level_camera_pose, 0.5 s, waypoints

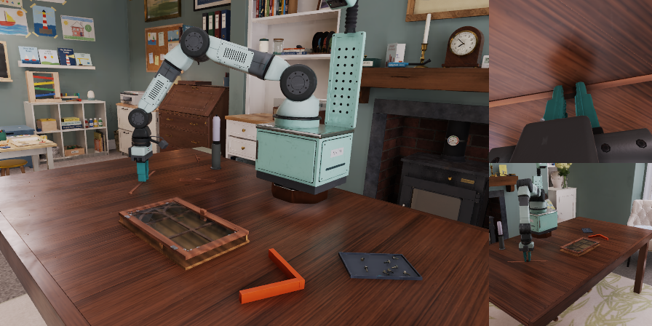R -367 378 1224, 0 100 0, 5 0 100, 17. Camera 395, 1 25 97, 100 -3 0
R408594556500600500505500600017

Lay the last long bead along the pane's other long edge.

R410583551500600499504500600000
